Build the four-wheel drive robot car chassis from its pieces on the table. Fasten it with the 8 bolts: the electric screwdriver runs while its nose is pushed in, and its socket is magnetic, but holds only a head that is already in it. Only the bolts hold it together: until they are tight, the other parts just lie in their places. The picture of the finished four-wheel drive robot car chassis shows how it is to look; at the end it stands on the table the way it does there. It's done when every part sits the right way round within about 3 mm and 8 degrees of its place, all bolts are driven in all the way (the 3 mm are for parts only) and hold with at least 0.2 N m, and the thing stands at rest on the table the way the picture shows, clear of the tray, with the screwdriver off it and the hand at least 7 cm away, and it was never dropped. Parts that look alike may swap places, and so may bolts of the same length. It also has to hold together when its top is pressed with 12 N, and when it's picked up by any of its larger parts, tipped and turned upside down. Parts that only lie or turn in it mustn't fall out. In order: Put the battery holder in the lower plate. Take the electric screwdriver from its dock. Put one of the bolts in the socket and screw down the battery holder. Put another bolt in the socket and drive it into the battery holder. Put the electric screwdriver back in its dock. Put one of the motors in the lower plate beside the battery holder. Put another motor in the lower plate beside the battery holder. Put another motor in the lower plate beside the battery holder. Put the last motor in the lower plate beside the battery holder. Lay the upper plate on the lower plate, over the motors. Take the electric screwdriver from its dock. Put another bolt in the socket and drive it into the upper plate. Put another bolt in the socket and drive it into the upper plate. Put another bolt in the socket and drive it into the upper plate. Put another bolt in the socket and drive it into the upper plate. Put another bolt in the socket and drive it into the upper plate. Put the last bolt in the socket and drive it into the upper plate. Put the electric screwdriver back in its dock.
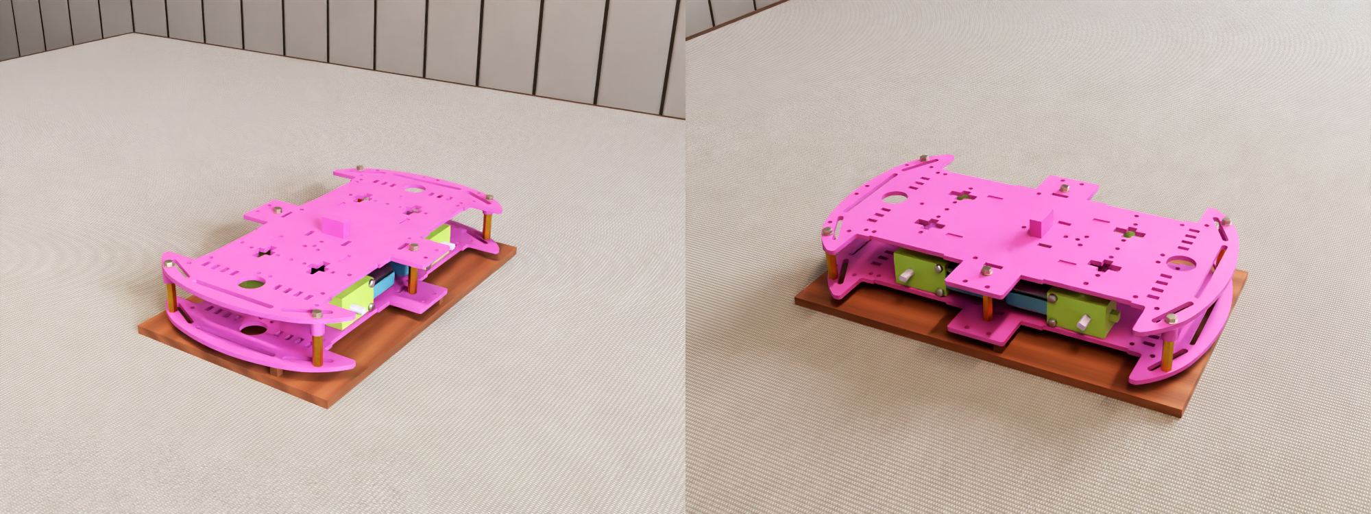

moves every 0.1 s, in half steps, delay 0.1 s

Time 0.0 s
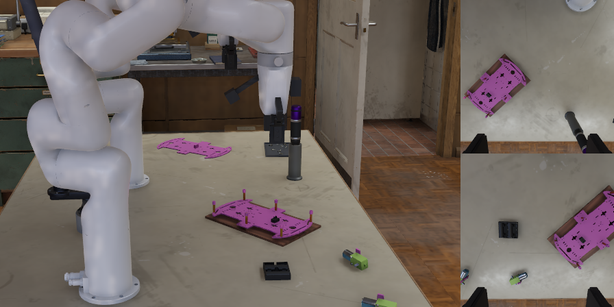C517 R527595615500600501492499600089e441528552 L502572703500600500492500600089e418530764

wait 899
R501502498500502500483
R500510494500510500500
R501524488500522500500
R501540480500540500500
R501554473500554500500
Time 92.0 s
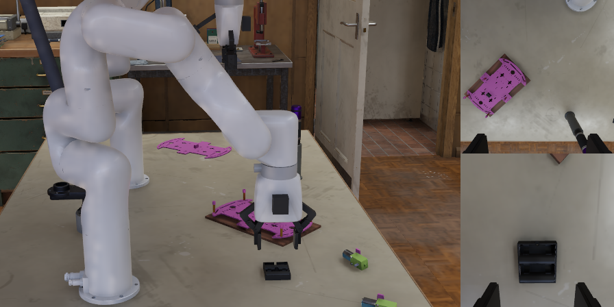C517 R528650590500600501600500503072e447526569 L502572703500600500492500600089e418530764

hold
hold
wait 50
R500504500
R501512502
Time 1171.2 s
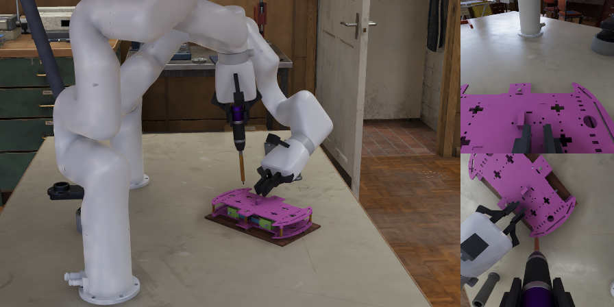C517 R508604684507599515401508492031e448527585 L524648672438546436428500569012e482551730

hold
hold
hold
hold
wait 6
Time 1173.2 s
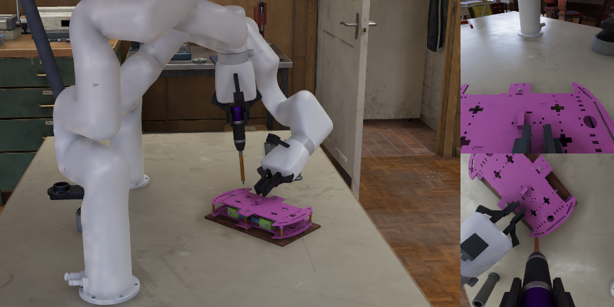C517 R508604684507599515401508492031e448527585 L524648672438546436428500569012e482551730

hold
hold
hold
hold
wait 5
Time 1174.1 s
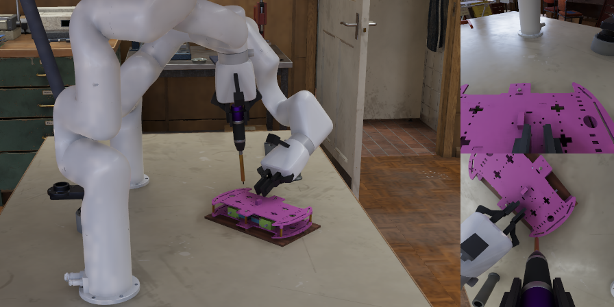C517 R508604684507599515401508492031e448527585 L524648672438546436428500569012e482551730

hold
hold
hold
hold
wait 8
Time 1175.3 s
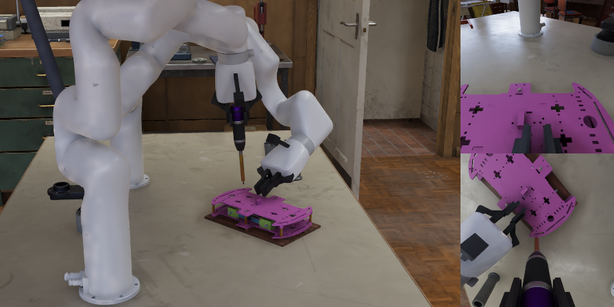C517 R508604684507599515401508492031e448527585 L524648672438546436428500569012e482551730

hold
hold
hold
hold
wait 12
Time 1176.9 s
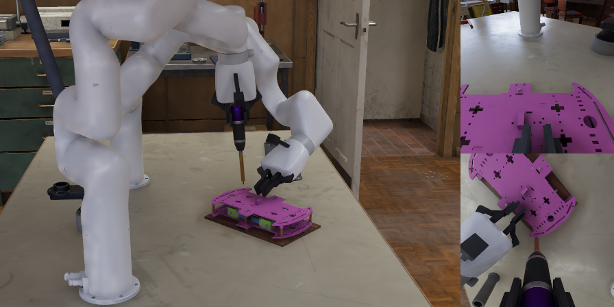C517 R508604684507599515401508492031e448527585 L524648672438546436428500569012e482551730

hold
hold
hold
hold
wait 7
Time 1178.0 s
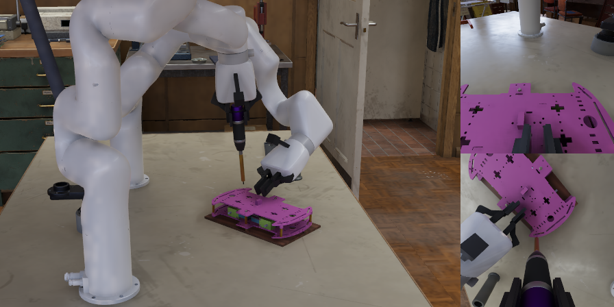C517 R508604684507599515401508492031e448527585 L524648672438546436428500569012e482551730

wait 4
R501502502 L500504500
R503508505 L500508500500502500500
R500510506 L499510502
R500508506 L499508502
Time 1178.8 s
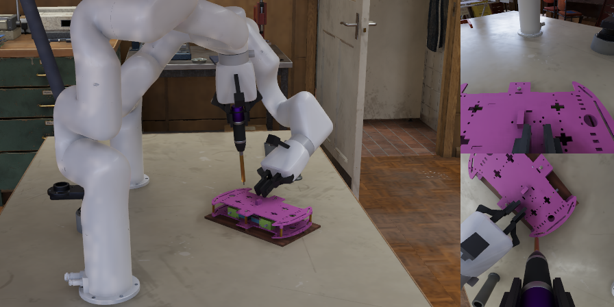C517 R508605684507599515401508492031e449527586 L524649673438546436428500570012e483552730

R499506502 L499508502
R501506498 L498506501502500501500
R501502498 L498506499
R501502498
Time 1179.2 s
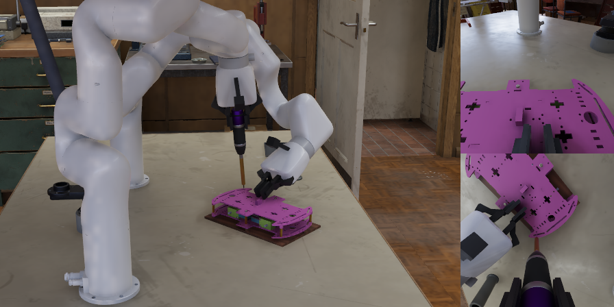C517 R508607685507599515401508492031e449527586 L524650673438546437428500570012e483552730

hold
R498500499
R498502499
hold
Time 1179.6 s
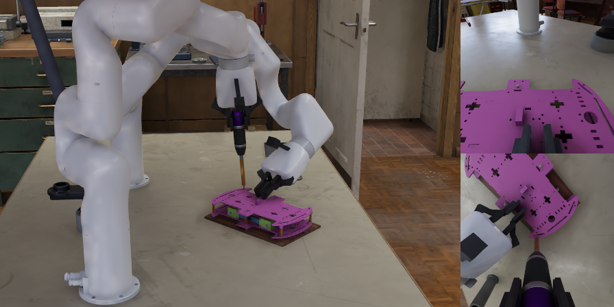C517 R508607684507599515401508492031e449527586 L524650673438546437428499570012e483552730

R499502498
hold
R501502498
R501502498
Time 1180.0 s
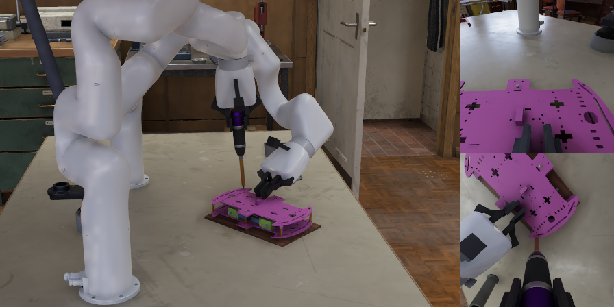C517 R508607684507599515401509492031e449527586 L524650673438546437428499570012e483552730

R499502498
hold
R498498499
R498496501
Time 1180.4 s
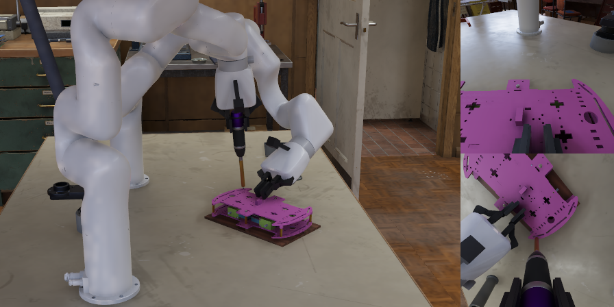C517 R508608684507599516401509492031e448527585 L524650673438546437428499570012e483552730

hold
R499498502
hold
hold
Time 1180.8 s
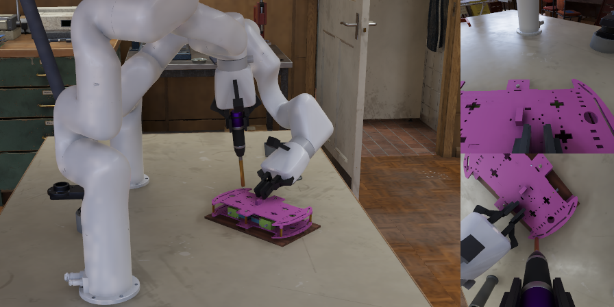C517 R508608684508599515401509492031e448527586 L524650673438546437428499570012e483552730

hold
hold
hold
hold
R500498500
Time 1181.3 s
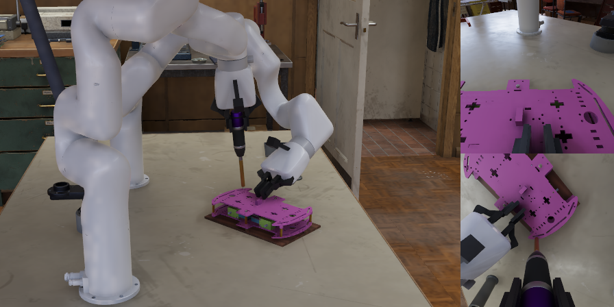C517 R508608684508599515401509492031e448527586 L524650673438546437428499570012e483552730

hold
hold
hold
hold
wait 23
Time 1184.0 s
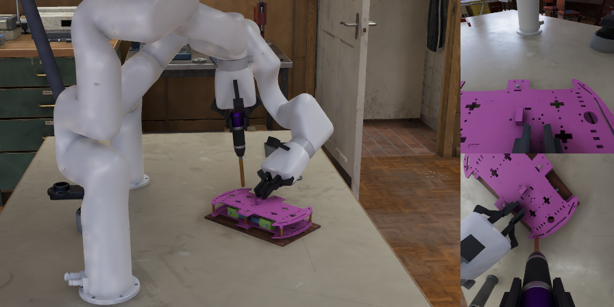C517 R508608684508599515401509492031e449527586 L524650673438546437428499570012e483552730

hold
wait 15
R501498502499500502500
R504498509495500505500
R509498515492500506500
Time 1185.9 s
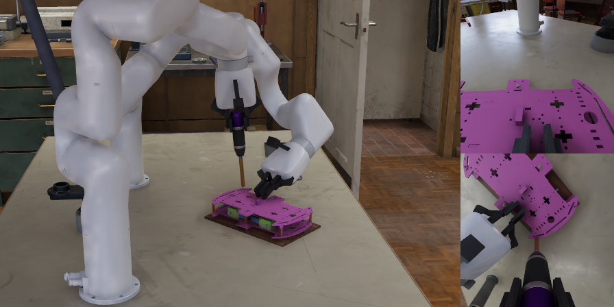C517 R508608685506599513401507492031e450527587 L524650673438546437428499570012e483552730

R510498517490500508500
R512498518489500510500
R512498518490500508500
R510498515492500506500
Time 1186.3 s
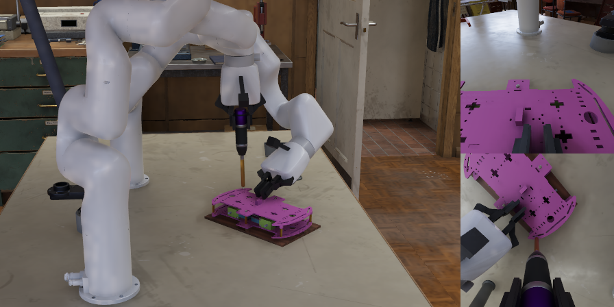C517 R511607688501600506400502492031e457530594 L524650673438546437428499570012e483552730

R508498510495500505500
R505498505497500503500
R501498502
R499498502499500502500
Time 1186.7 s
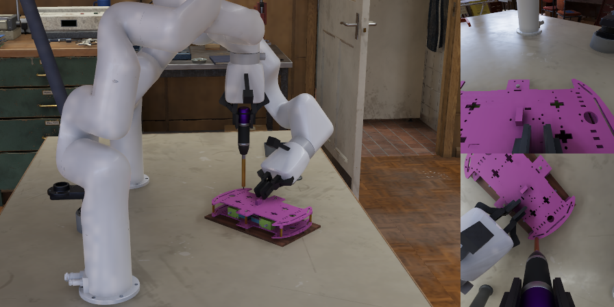C517 R512607690499600502400499492031e460532597 L524650673438546437428499570012e483552730

hold
hold
hold
hold
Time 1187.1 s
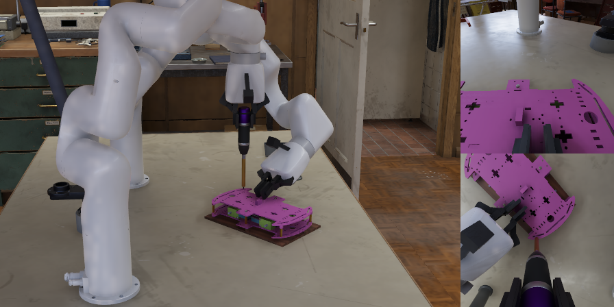C517 R512608690499600502400499492031e460532597 L524650673438546437428499570012e483552730

hold
hold
hold
hold
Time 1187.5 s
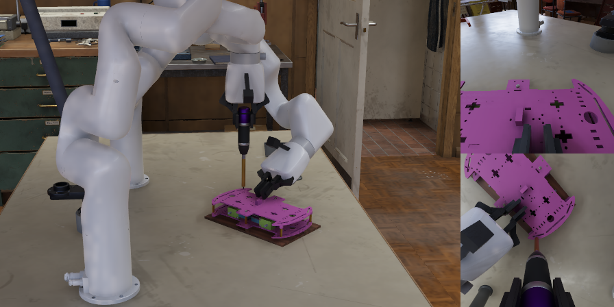C517 R512608690499600502400499492031e460532597 L524650673438546437428499570012e483552730

hold
hold
hold
R500498500
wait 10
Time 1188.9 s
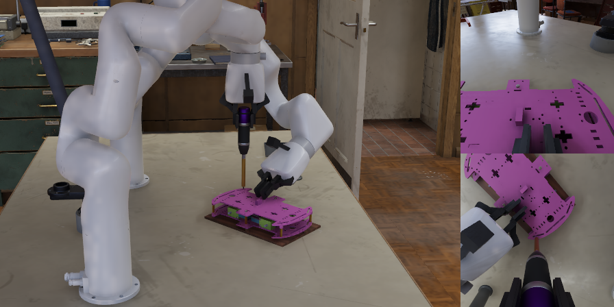C517 R512607690498600502400499492031e460532597 L524650673438546437428499570012e483552730

hold
hold
hold
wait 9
R500500500
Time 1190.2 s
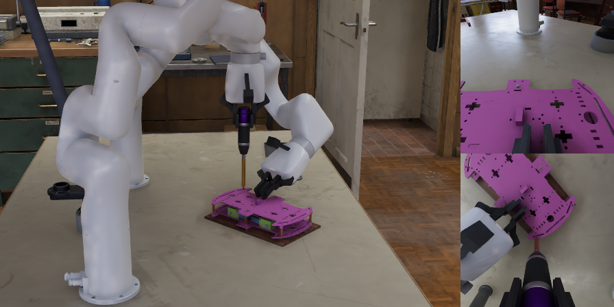C517 R512607690498600502400499492031e460532597 L524650673438546437428499570012e483552730

R501504498
R499508498
R499508496
R497510495
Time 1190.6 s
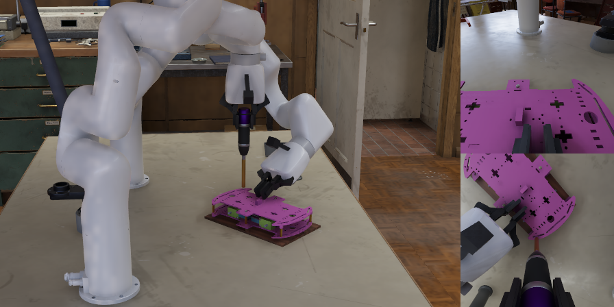C517 R512608690499600503400499492031e460532597 L524650673438546437428499570012e483552730

R497512495
R497514497
R497514495
hold
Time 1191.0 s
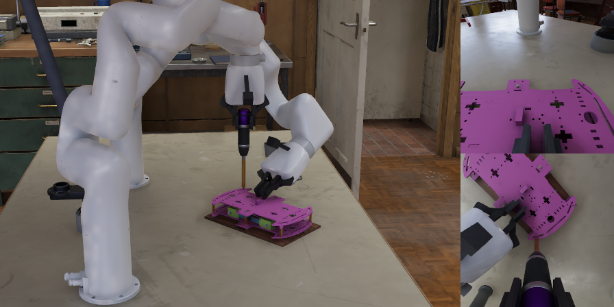C517 R512609690499600503400499492031e459532596 L524650673438546437428499570012e483552730

R497514495
hold
hold
R497516497
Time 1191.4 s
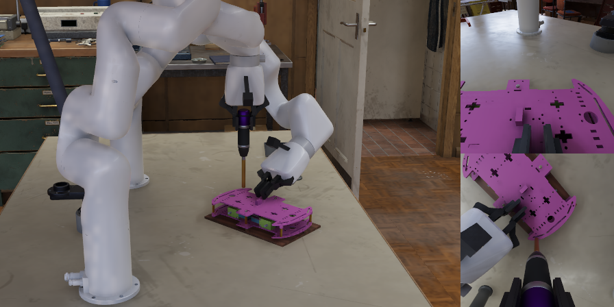C517 R512609690499600503400499492031e459532596 L524650673438546437428500570012e483552730

hold
hold
R499516496
hold
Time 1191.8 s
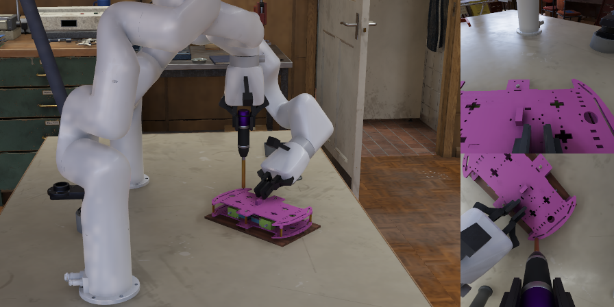C517 R512609690499600503400499492031e459532596 L524650673438546437428499570012e483552730

hold
R497516495
hold
hold
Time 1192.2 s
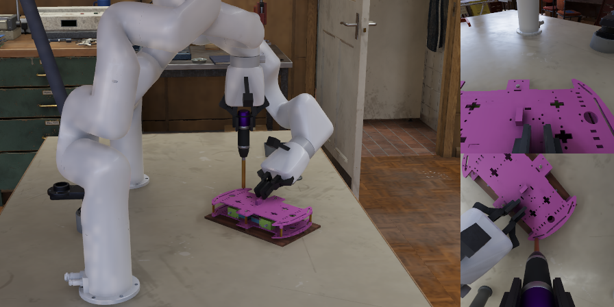C517 R512609690499600503400499492031e459532596 L524650673438546437428500570012e483552730

hold
R499516496
R497518497
hold
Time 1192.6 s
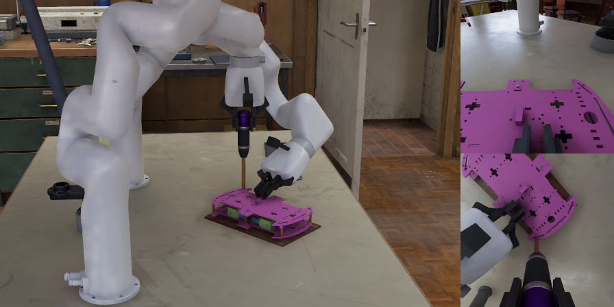C517 R512610690499600503400499492031e460532596 L524650673438546437428499570012e483552730

R497516495
hold
R499516496
hold
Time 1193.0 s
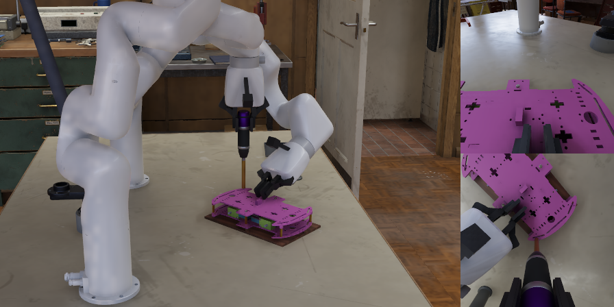C517 R512610690499600503400499492031e459532596 L524650673438546437428500570012e483552730

hold
R497518495
hold
hold
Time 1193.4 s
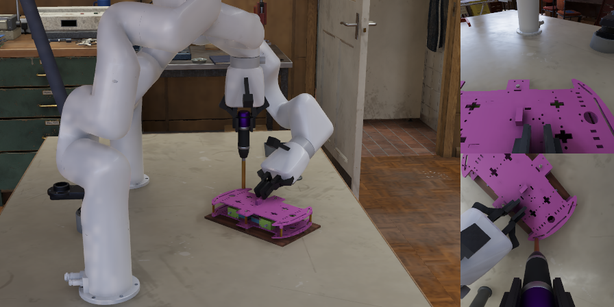C517 R512610690499600503400499492031e460532596 L524650673438546437428500570012e483552730

hold
hold
hold
hold
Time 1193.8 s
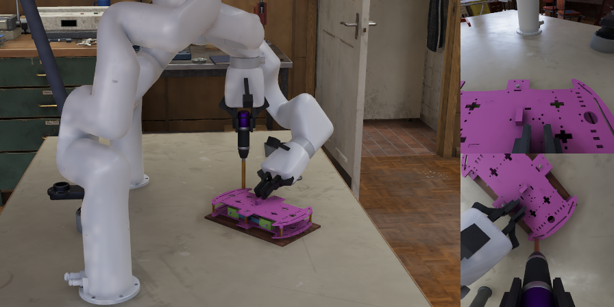C517 R512610690499600503400499492031e459532596 L524650673438546437428500570012e483552730

hold
hold
hold
hold
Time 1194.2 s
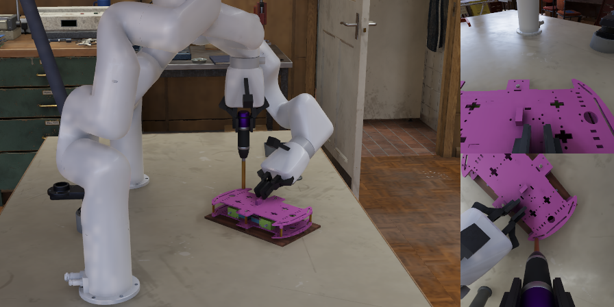C517 R512610690499600503400499492031e460532596 L524650673438546437428500570012e483552730

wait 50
R499512498
R501506498
R501500498
R499494498
